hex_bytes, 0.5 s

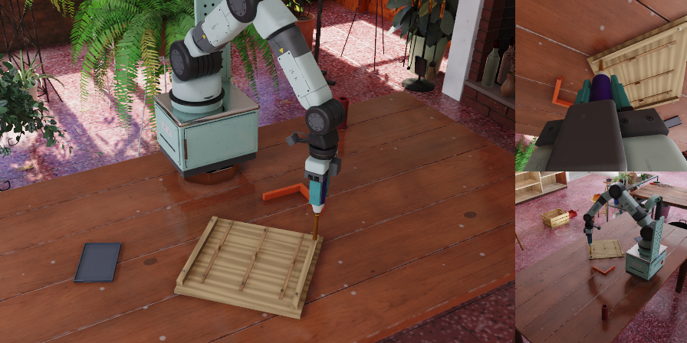R 167 898 1304, 0 100 -1, -46 -1 -89, 35. Camera 1068, 1 54 84, 100 -2 0

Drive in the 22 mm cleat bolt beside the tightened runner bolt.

809800812800800800BAA
